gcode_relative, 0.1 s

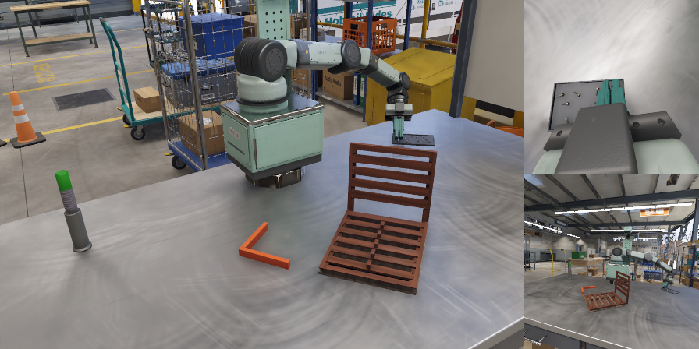R 22 510 25, 58 -46 -67, -62 -79 1, 6. Camera 1164 -625 656, -80 40 -44, 47 88 -6

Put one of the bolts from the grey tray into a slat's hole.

G91 G1 X6.8 Y-0.3 Z12.7 A0.0 B0.5 C0.5 S3.6
